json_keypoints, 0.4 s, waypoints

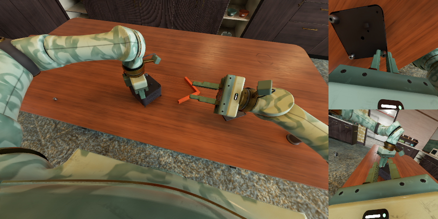R 411 -22 222, 1 100 -1, 85 0 53, 28. L 442 182 103, 0 0 -100, -81 -58 1, 17. Base. Head 14 60. Camera 181 16 482, 48 12 -87, 24 -97 0
{"right": {"points": [410.3, -141.5, 223.1, 390.5, -21.5, 209.6, 431.4, -21.6, 235.1]}, "left": {"points": [442.8, 182.6, 223.3, 427.1, 171.4, 103.4, 457.4, 193.1, 103.2]}, "base": [0.0, 0.0, 0.000], "head": [0.245, 1.052]}

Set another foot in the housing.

{"right": {"points": [410.2, -141.7, 223.0, 390.5, -21.6, 209.6, 431.3, -21.7, 235.2]}, "left": {"points": [441.9, 183.1, 214.7, 428.0, 173.2, 94.8, 454.7, 192.4, 94.6]}, "base": [0.0, 0.1, 0.000]}
